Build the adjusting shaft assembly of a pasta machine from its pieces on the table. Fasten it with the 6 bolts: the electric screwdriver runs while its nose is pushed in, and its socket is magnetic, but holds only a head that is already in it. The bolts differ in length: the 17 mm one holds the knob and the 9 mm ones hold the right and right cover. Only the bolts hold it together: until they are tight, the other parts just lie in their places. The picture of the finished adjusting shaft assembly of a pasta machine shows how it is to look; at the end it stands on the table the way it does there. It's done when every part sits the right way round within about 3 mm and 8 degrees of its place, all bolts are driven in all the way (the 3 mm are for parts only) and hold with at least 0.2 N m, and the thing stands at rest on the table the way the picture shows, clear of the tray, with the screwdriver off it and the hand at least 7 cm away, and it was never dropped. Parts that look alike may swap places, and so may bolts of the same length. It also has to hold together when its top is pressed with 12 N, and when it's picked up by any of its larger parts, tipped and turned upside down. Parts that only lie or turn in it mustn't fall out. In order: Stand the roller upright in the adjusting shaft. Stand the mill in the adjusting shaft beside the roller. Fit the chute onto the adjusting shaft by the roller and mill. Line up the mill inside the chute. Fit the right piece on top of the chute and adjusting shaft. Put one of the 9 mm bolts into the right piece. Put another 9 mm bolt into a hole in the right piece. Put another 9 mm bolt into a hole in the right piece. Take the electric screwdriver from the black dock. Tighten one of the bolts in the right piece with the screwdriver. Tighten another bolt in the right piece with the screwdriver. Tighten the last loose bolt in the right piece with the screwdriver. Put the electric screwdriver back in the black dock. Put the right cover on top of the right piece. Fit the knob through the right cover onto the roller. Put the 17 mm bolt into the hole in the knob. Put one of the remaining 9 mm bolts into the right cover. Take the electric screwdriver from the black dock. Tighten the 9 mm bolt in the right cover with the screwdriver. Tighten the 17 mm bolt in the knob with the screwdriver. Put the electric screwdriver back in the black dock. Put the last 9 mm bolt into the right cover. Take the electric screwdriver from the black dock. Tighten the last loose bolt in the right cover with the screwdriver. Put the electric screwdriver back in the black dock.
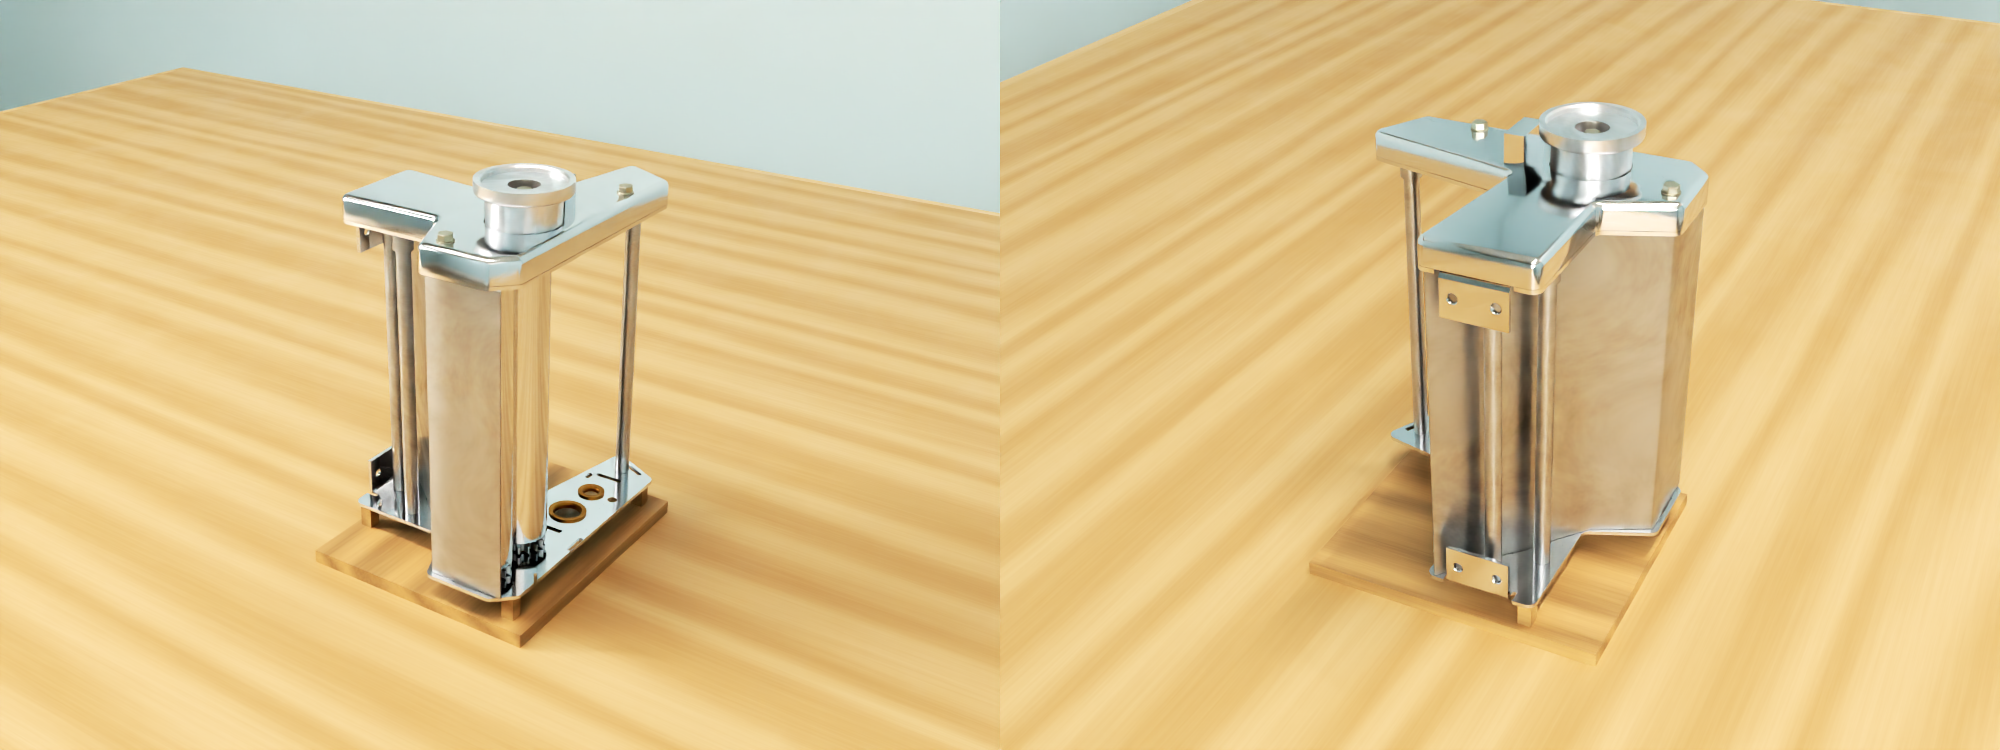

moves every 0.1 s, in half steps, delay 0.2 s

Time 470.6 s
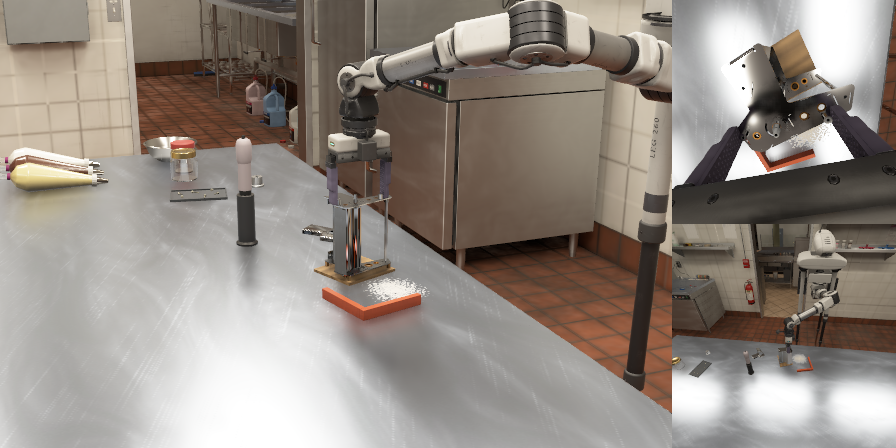C517 R510623676500600501590500543099e580538624

R500502500500494500500
hold
hold
hold
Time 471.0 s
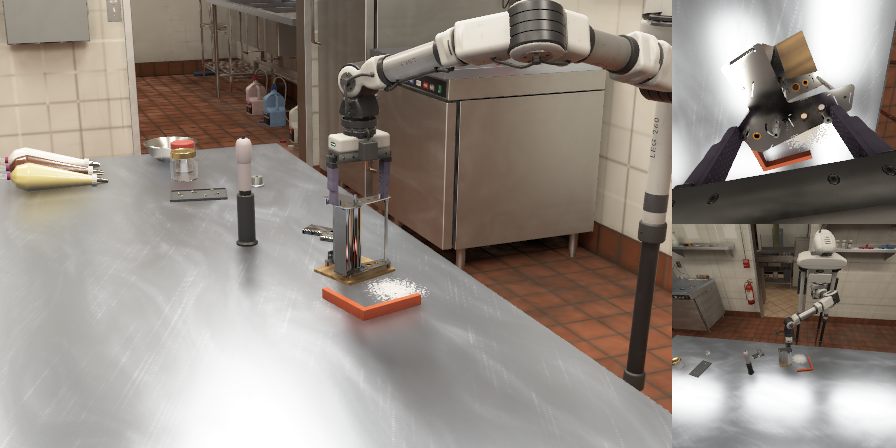C517 R510623676499600501588500547099e580537625

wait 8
R500500500
R502498500500506498500
R502496500500510500500
hold
hold
hold
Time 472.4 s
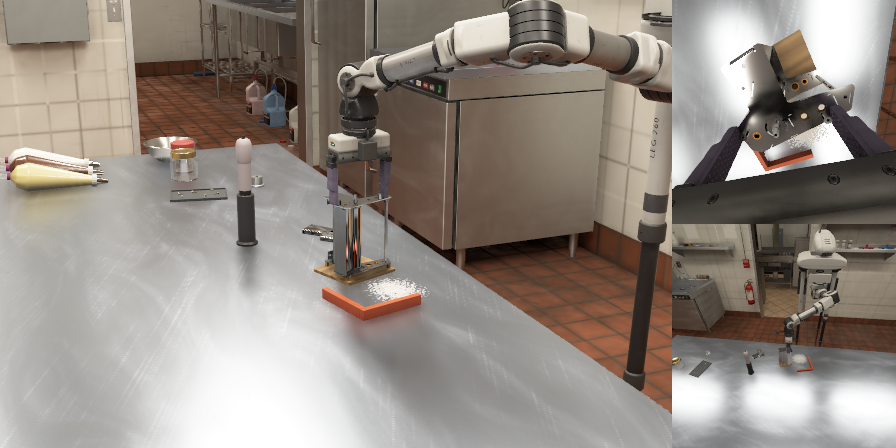C517 R510623676500600500590500543099e580537625

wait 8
R500502502
R502504502
R502506502
R502506502
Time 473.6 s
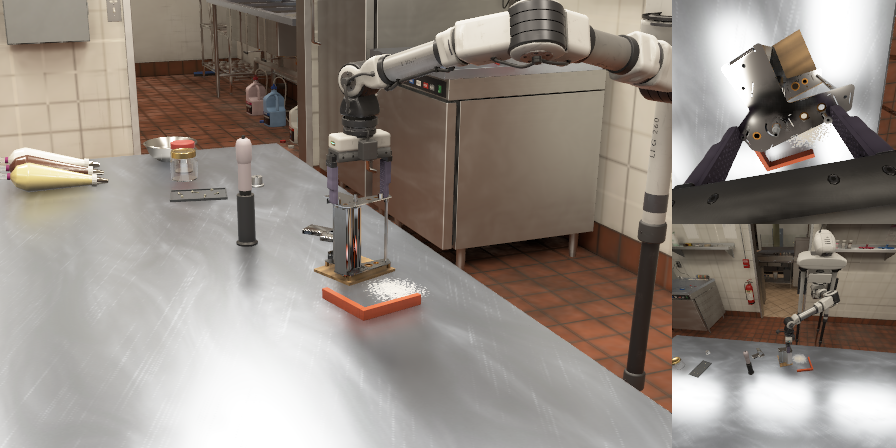C517 R510623676499600500590500543099e580537625

R500500500
hold
hold
hold
